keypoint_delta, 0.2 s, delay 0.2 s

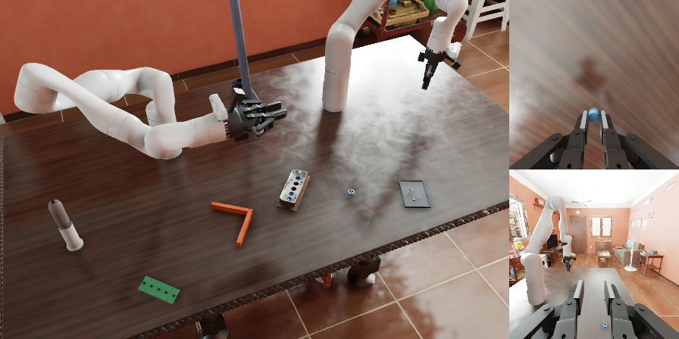R 20 763 987, 93 0 36, 36 0 -93, 30. L 604 1047 1502, -7 100 -3, -45 -6 -89, 16. Camera 1132, -3 70 71, 100 4 0

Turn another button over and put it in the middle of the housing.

R520499509501501499501501499 L461463440444485494453497471
